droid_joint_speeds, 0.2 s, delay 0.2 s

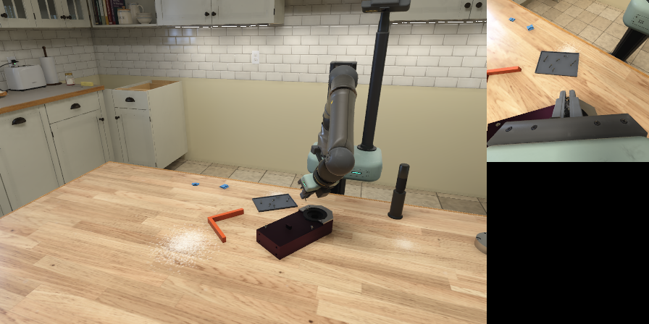R joints -6 49 0 74 -24 89 -31, 569 -40 100, -46 -45 -77, -70 72 -1, 6. Torso joints 430. Base. Camera 1518 95 608, -87 -32 -38, -34 94 -2

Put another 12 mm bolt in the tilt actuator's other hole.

[-0.40, 0.21, -0.06, -0.10, -0.62, 0.10, -0.34, 1.00, 0.000, 0.000, 0.000, 0.00]
